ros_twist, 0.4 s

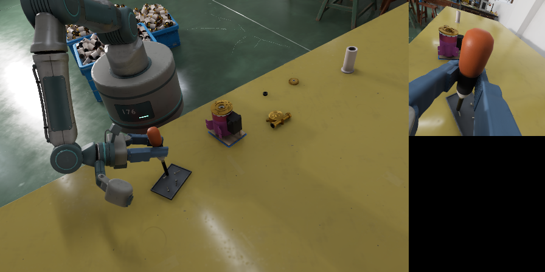R 538 190 132, -29 89 -34, 95 31 0, 28. Base. Camera 1142 394 781, -70 -10 -71, -1 99 -13

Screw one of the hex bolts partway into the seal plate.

twist: {linear: {x: 0.048, y: -0.029, z: 0.000}, angular: {x: -0.01, y: 0.00, z: -0.50}}
gripper: {position: 0.000}
cmd_vel: {linear: {x: 0.000, y: 0.000}, angular: {z: 0.000}}
